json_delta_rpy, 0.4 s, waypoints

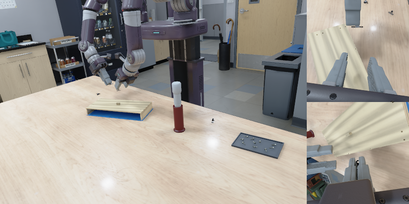R 431 -35 139, -6 60 -80, 11 -79 -60, 6. L 415 62 133, -2 -70 -71, -99 9 -6, 40. Base. Camera 1014 999 487, -60 -70 -39, -73 68 -10

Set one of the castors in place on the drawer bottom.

{"right": {"position": {"x": 17.2, "y": -16.9, "z": -24.8}, "rotation": {"roll": -26.4, "pitch": -3.0, "yaw": 12.7}, "grip": 0.04}, "left": {"position": {"x": 2.7, "y": 61.9, "z": 4.3}, "rotation": {"roll": 11.9, "pitch": -9.5, "yaw": -22.4}}}
